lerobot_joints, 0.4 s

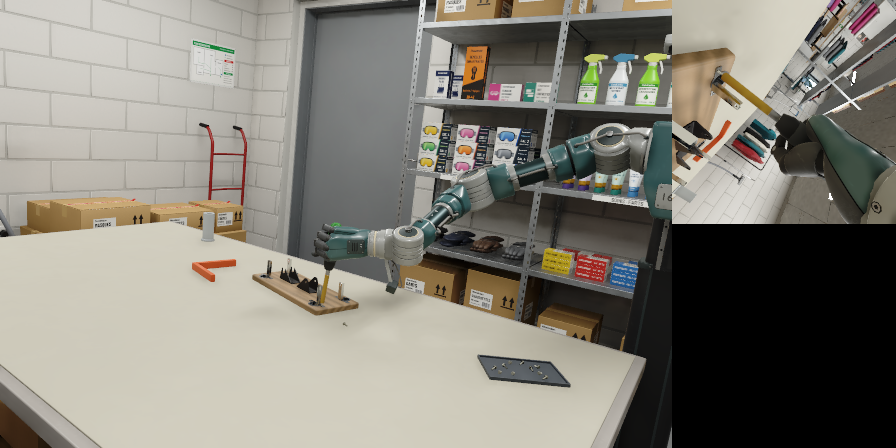R joints 35 61 -52 68 -23 -65 17, 537 -683 155, -18 -98 -2, 98 -18 -9, 0, tips 35 64 103, 20 38 67, 5 36 67, -9 33 63, -22 32 60. Torso joints 700. Base. Camera 1483 64 420, -79 -58 -18, -60 79 9
{"j1.pos": 35.2, "j2.pos": 61.5, "j3.pos": -52.3, "j4.pos": 67.7, "j5.pos": -22.6, "j6.pos": -64.8, "j7.pos": 17.2, "grip.pos": 0, "thumb_x.pos": 34.9, "thumb_y.pos": 64.1, "thumb_z.pos": 102.5, "index_x.pos": 20.2, "index_y.pos": 37.9, "index_z.pos": 67.3, "middle_x.pos": 5.5, "middle_y.pos": 36.5, "middle_z.pos": 67.3, "ring_x.pos": -9.2, "ring_y.pos": 32.9, "ring_z.pos": 62.6, "little_x.pos": -21.9, "little_y.pos": 31.5, "little_z.pos": 59.8, "t1.pos": 699.9, "forward.pos": 0.0, "left.pos": 0.0, "turn_left.pos": 0.0}

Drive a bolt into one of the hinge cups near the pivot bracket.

{"j1.pos": 35.6, "j2.pos": 61.9, "j3.pos": -51.5, "j4.pos": 67.2, "j5.pos": -19.8, "j6.pos": -62.7, "j7.pos": 15.9, "grip.pos": 0, "thumb_x.pos": 34.4, "thumb_y.pos": 65.4, "thumb_z.pos": 101.7, "index_x.pos": 21.0, "index_y.pos": 46.9, "index_z.pos": 57.2, "middle_x.pos": 5.5, "middle_y.pos": 44.4, "middle_z.pos": 59.3, "ring_x.pos": -10.3, "ring_y.pos": 43.9, "ring_z.pos": 53.6, "little_x.pos": -21.8, "little_y.pos": 39.6, "little_z.pos": 48.3, "t1.pos": 700.0, "forward.pos": 0.0, "left.pos": 0.0, "turn_left.pos": 0.0}
